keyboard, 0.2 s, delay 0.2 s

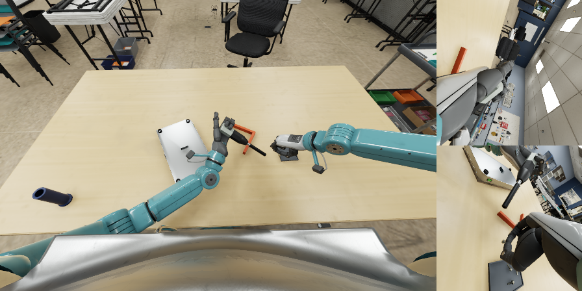R 248 539 306, 5 99 10, -81 -2 58, 0, tips 18 37 106, 20 49 108, 7 45 63. L 52 376 353, 48 -79 38, -10 -48 -87, 0, tips 66 -95 80, 22 -46 80, 5 -43 77. Base. Head -1 58. Camera 1368, 0 85 53, 100 0 0

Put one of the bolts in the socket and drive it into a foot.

R> a4 f2 s1 i1 e6 j4 index 0 -1 -1
